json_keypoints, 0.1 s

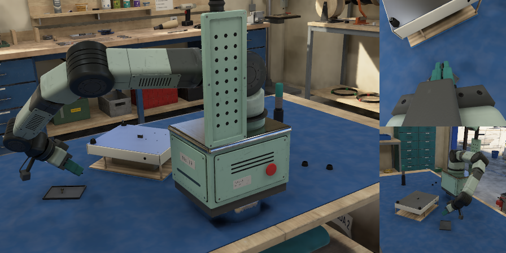R 327 335 74, 21 -65 -73, -95 -30 0, 8. Camera -847 588 608, 82 -46 -34, -50 -86 -5
{"arm": {"points": [301.9, 413.0, 161.9, 340.3, 339.2, 74.3, 313.5, 330.7, 74.2]}}

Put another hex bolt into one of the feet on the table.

{"arm": {"points": [322.9, 358.9, 198.4, 353.6, 294.9, 101.2, 334.6, 288.8, 101.2]}}
